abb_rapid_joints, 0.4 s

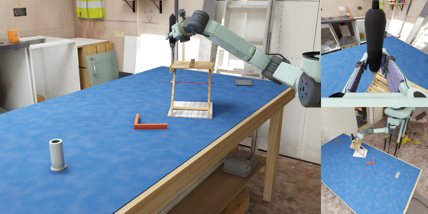R joints 56 83 -59 97 -156 83 53, 914 -237 328, 82 -48 -33, -50 -86 1, 28. Torso joints 588. Base. Camera 27 1085 529, 56 -77 -32, -81 -58 -1
MoveAbsJ [56.3,83.3,-59.0,97.4,-155.8,82.8,52.7], vmax, fine, tool0;
g_MoveTo 28.1;
Set_torso [588.5];
Set_base [0.0,0.0,0.0];

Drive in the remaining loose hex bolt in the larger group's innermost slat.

MoveAbsJ [56.2,83.3,-59.1,97.0,-155.0,83.4,52.3], vmax, fine, tool0;
g_MoveTo 0.7;
Set_base [0.0,-0.1,0.0];
